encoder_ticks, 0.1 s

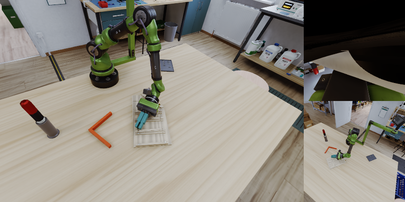R joints -37 49 -13 116 -104 75 -39, 429 -22 47, 47 -83 -30, 87 50 0, 6. Camera 703 -203 584, -50 44 -74, 59 80 8
1622,2604,1899,3365,867,2901,1602,6

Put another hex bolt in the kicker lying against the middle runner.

1623,2611,1900,3363,866,2900,1608,0
